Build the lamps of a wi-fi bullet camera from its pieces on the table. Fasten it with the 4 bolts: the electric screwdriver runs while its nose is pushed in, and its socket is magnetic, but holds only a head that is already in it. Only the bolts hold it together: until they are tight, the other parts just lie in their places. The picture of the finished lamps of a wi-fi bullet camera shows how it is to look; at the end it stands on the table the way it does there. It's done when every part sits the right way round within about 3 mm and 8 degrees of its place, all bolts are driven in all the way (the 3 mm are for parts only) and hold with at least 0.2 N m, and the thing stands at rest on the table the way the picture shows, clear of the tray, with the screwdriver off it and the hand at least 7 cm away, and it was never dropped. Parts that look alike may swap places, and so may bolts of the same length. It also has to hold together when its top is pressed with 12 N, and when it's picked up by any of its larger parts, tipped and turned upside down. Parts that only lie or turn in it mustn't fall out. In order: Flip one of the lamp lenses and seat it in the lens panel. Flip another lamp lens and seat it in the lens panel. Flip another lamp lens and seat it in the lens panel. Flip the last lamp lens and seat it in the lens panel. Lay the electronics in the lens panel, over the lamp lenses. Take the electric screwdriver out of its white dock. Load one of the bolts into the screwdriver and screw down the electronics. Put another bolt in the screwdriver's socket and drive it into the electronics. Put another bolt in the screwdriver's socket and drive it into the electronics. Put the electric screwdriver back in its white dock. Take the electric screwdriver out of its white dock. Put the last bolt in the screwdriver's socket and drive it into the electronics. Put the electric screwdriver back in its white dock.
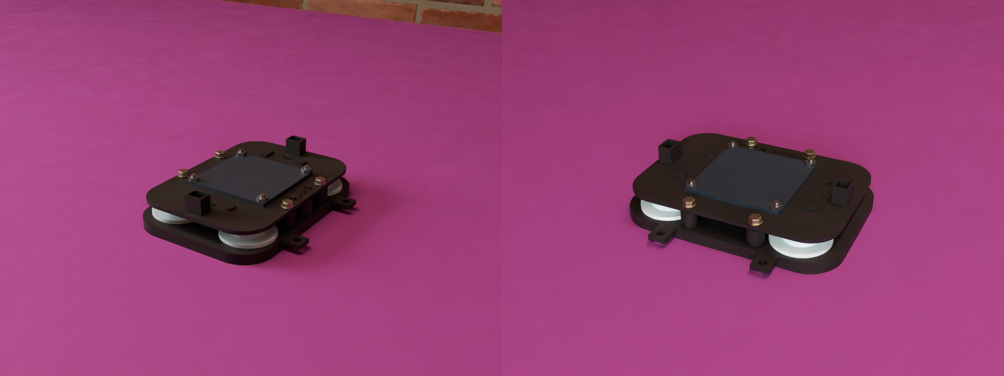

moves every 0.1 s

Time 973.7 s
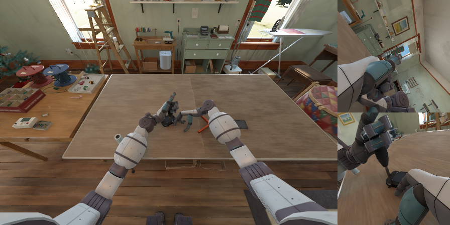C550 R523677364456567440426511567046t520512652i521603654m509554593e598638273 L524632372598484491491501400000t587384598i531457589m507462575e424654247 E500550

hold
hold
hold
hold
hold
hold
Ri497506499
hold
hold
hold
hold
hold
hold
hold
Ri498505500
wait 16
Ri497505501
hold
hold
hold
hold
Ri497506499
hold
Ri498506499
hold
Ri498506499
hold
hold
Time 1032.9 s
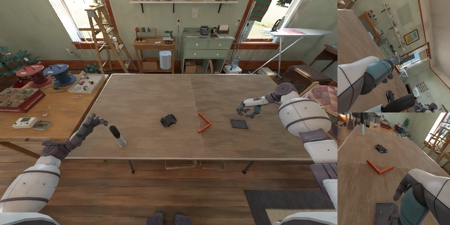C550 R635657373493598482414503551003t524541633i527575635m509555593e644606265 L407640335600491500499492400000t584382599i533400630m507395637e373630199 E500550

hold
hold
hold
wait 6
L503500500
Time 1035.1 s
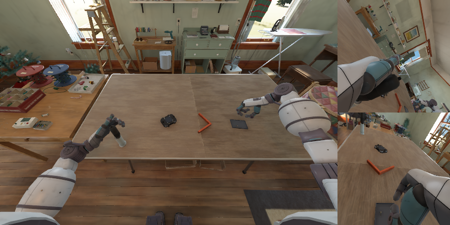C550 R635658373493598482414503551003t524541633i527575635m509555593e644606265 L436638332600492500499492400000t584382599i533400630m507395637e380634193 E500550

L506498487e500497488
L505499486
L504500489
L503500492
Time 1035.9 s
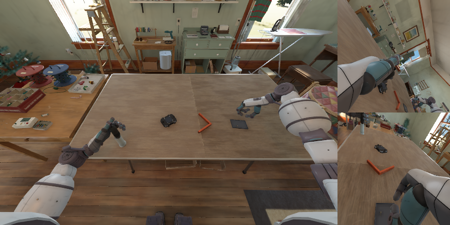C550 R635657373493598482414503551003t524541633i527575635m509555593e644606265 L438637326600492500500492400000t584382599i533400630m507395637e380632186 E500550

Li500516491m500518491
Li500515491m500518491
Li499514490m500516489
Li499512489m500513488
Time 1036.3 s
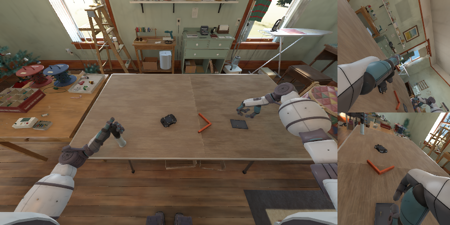C550 R635657373493598482414503551003t524541633i527575635m509555593e644606265 L438637326600492500499492400000t584382599i532419618m507417624e380632186 E500550

Li500499501m500511487
Li500502498m500502498
Li500502498m500502498
Li500503497m500502497
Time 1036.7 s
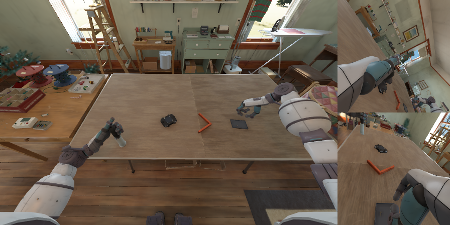C550 R635657373493598482414503551003t524541633i527575635m509555593e644606265 L438637326600492500499492400000t584383599i532422616m507424617e380632187 E500550

Li500504496m500503496
Li500504496m500503496
Li500504495m500503495
Li500504495m500503496
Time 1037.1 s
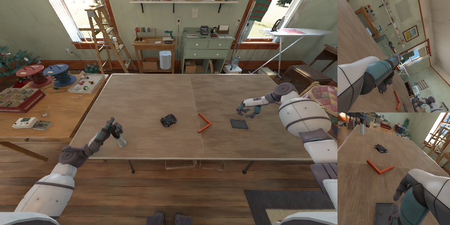C550 R635657373493598482414503551003t524541633i527575635m509555593e644606265 L438637326600492500499492400000t585383599i532426614m507427612e380632187 E500550

Lm500503496
Li500503496
Li500503497m500502496
Li500503497m500502496
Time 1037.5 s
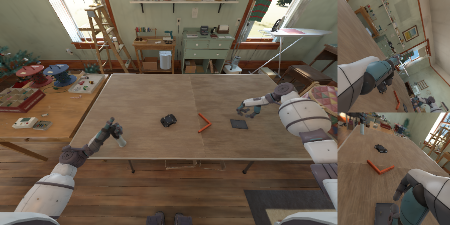C550 R635657373493598482414503551003t524541633i527575635m509555593e644606265 L438637326600492500499492400000t585383599i532429613m507430610e381632187 E500550

Li500503497m500502496
Li500503496m500502496
Lm500502496
Li500503496m500502496
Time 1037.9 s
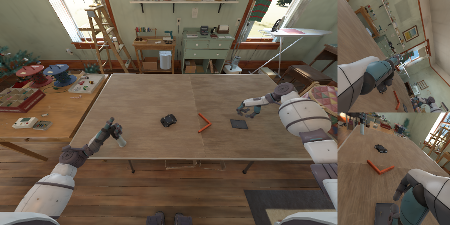C550 R635657373493598482414503551003t524541633i527575635m509555593e644606265 L438637326600492500499492400000t586383599i532431611m507432608e381632187 E500550

Lm500502496
Lm500502496
Li500503497m500502496
hold
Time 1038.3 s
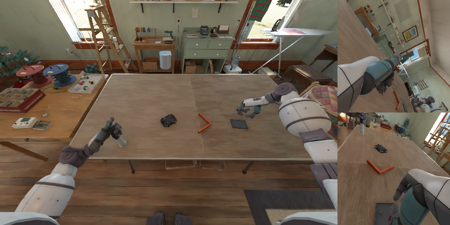C550 R635657373493598482414503551003t524541633i527575635m509555593e644606265 L438637326600492500499493400000t586384599i532433611m507434607e381633187 E500550

Li500503496m500502496
hold
Lm500502496
Li500503496
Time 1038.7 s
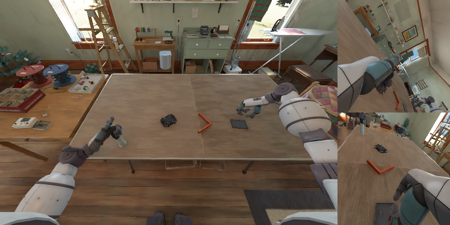C550 R635657373493598482414503551003t524541633i527575635m509555593e644606265 L438637326600492499499493400000t586384599i531434610m507435606e381633187 E500550

Lm500502496
hold
Li500502496m500502496
Li500502496
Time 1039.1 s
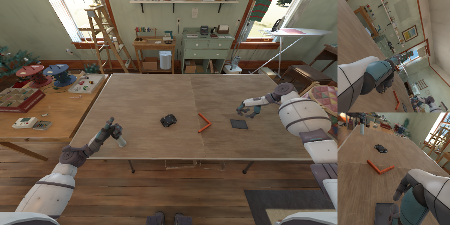C550 R635657373493598482414503551003t524541633i527575635m509555593e644606265 L438637326600492499499493400000t587384599i532436609m507436605e381633187 E500550

hold
L499501499i500502496m500502496
hold
Li500502496
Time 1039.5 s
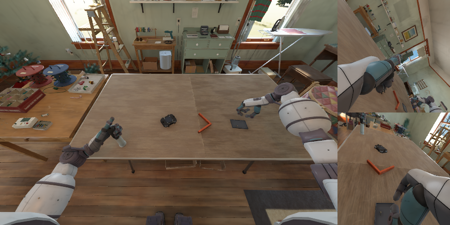C550 R635657373493598482414503551003t524541633i527575635m509555593e644606265 L438637326600492499498493400000t587384599i532436608m507437605e381633187 E500550

Lt496498500i500502496
hold
Li500502496m500502496
Li500502496
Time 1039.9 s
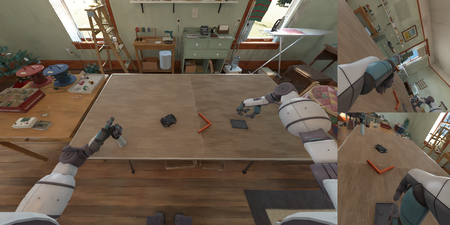C550 R635657373493598482414503551003t524541633i527575635m509555593e644606265 L438637326600492499498493400000t586384598i532437608m507438604e381633187 E500550

hold
Li500502496
Lm500502496
Li500502496
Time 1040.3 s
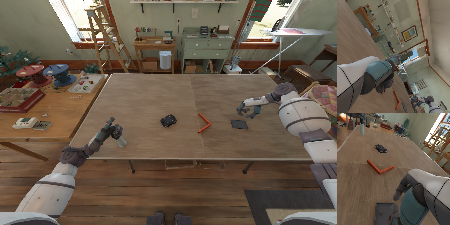C550 R635657373493598482414503551003t524541633i527575635m509555593e644606265 L438637326600492499498493400000t586384598i531438608m507439604e381633187 E500550

hold
Li500502496
hold
Li500502496
hold
Li500502496m500502496
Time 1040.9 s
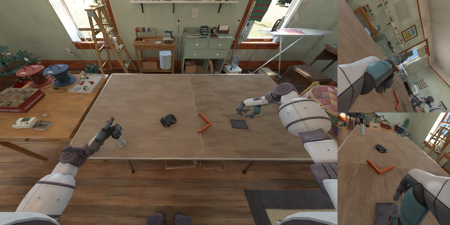C550 R635657373493598482414503551003t524541633i527575635m509555593e644606265 L438637326600492499498493400000t586384598i531439607m507439603e381633187 E500550

hold
hold
Li500502496
hold
hold
Li500502496
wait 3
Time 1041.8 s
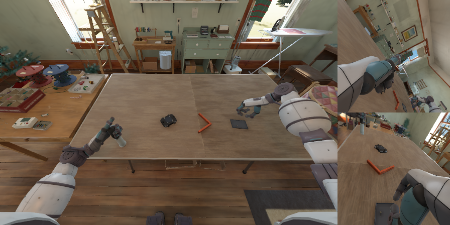C550 R635657373493598482414503551003t524541633i527575635m509555593e644606264 L438637326600492499498493400000t587384598i531440607m507440603e381633187 E500550

Li500502496
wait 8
Lm500502496
hold
hold
Li500502496
hold
hold
hold
Li500502496
hold
hold
hold
hold
hold
hold
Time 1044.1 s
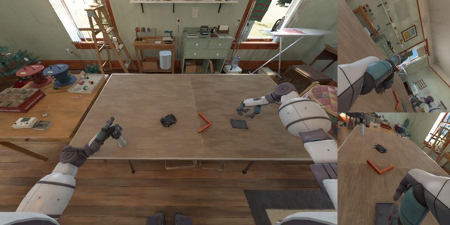C550 R635657373493598482414503551003t524541633i527575635m509555593e644606264 L438637326600492499498493400000t587384598i531440606m507440602e381633187 E500550

hold
Lm500501496
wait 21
Li500498500m500498502
Li500493504m500492509
Li501484508m500483516
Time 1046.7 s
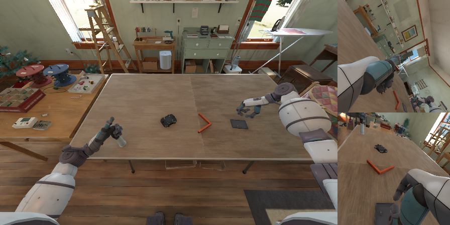C550 R635657373493598482414503551003t524541633i527575635m509555593e644606265 L438637326600492499498493400000t586384598i532435610m508435609e381633187 E500550

Li501485506m499484513
Li501488504m500486510
Lt497499500i501493502m501493505
Li500496501m501499502
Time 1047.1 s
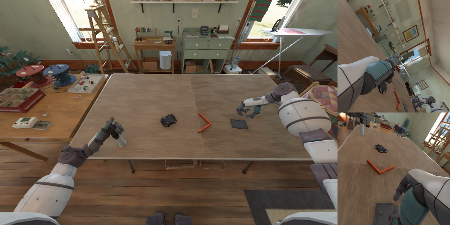C550 R635657373493598482414503551003t524541633i527575635m509555593e644606265 L438637326600493500499492400000t584383598i533420616m507419622e380632187 E500550

Lt497499500i500501500m500502499
Lt498499500
Li500503499
hold
hold
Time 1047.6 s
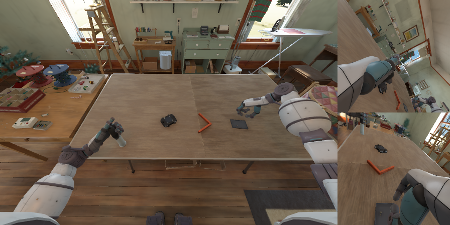C550 R635657373493598482414503551003t524541633i527575635m509555593e644606265 L438637326600493500500492400000t583382598i533423615m507421621e380632187 E500550

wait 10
Lt499499501
hold
hold
Lt498499500
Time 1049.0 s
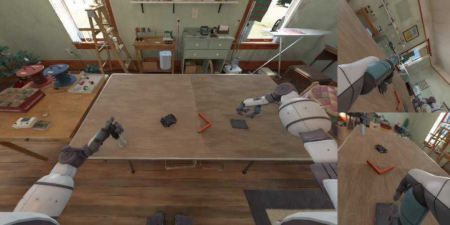C550 R635657373493598482414503551003t524541633i527575635m509555593e644606265 L438637326600493500500492400000t586383599i533423615m507421621e380632187 E500550

Lt497498500
hold
Lt499499500
Lt495497500
Li499500500
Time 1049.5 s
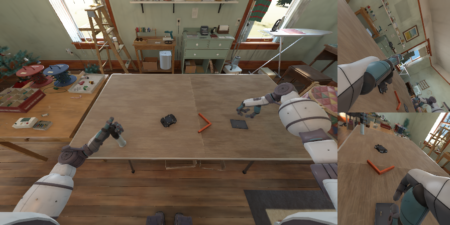C550 R635657373493598482414503551003t524541633i527575635m509555593e644606265 L438637326600494500500492400000t588384599i533423615m507421621e380632187 E500550

hold
Lt493497500
hold
Lt496499500
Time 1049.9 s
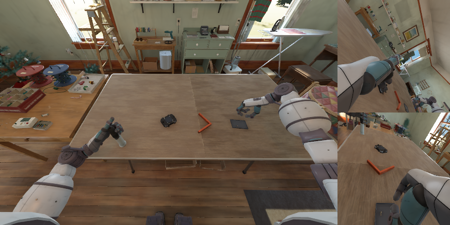C550 R635657373493598482414503551003t524541633i527575635m509555593e644606265 L438637326600494500500492400000t583382598i532422615m507421621e380632186 E500550

Lt496499500
hold
hold
Li501500500
Lt499500500
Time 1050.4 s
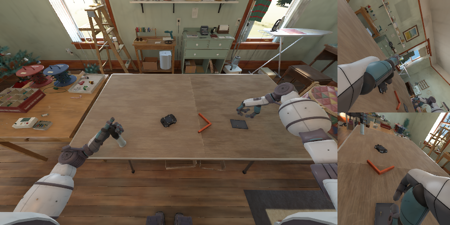C550 R635657373493598482414503551003t524541633i527575635m509555593e644606265 L438637326600493500500492400000t581381598i532422615m507421621e380632187 E500550

hold
hold
Lt498499500
hold
hold
Lt498499500
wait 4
Lt499498500
hold
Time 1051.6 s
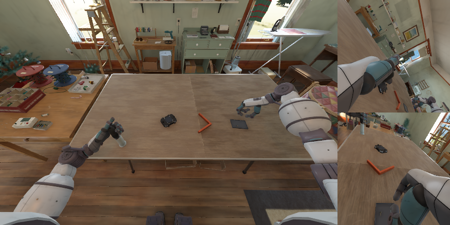C550 R635657373493598482414503551003t524541633i527575635m509555593e644606265 L438637326600493500499492400000t582381598i533422615m507421621e380632187 E500550

Lt501500500
hold
Lt499500501
hold
L500501500
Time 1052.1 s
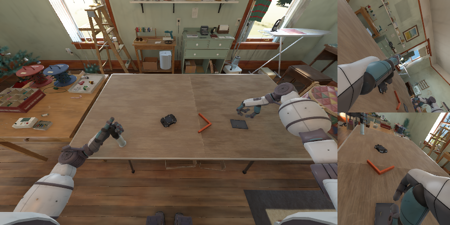C550 R635657373493598482414503551003t524541633i527575635m509555593e644606265 L438637326600493500500492400000t585383599i533422615m507421621e380632187 E500550

L500499500
L500498500i499500500
L500497500t498500500
L500496500t499500500
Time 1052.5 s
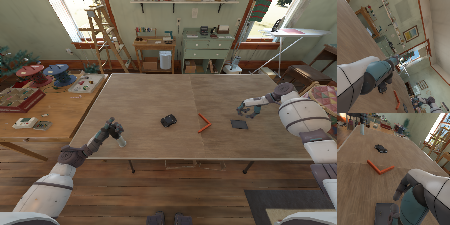C550 R635657373493598482414503551003t524541633i527575635m509555593e644606265 L438636326600493500500492400000t582382599i532422615m507421621e380632186 E500550

Lt499500500
Lt501500500i501500500
Li501504495m500504494
Li500508488m500509486
